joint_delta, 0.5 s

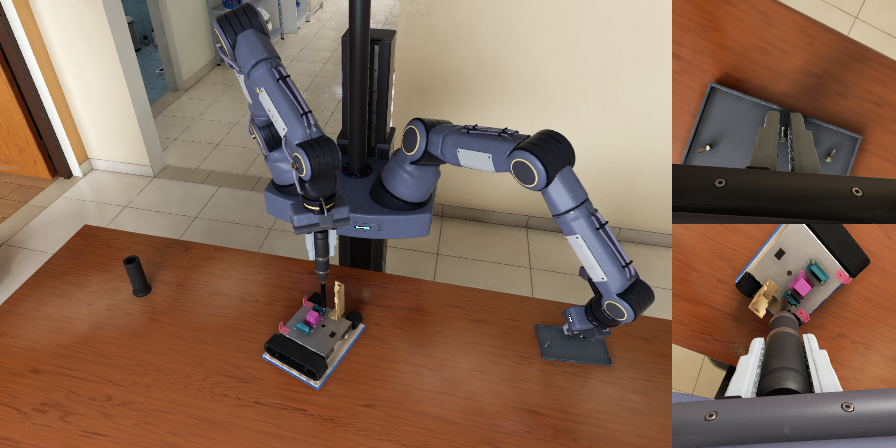R joints -34 38 1 94 -19 61 17, 422 21 242, 0 0 -100, 50 -87 0, 32. L joints 35 58 -32 65 2 67 -30, 314 585 22, -40 -15 -90, -36 93 0, 8. Torso joints 536. Base. Camera 1143 244 915, -76 -20 -62, -24 97 -1

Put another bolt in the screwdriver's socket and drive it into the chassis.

R500501500503499497501468 L504507502496501497500501 B500500500
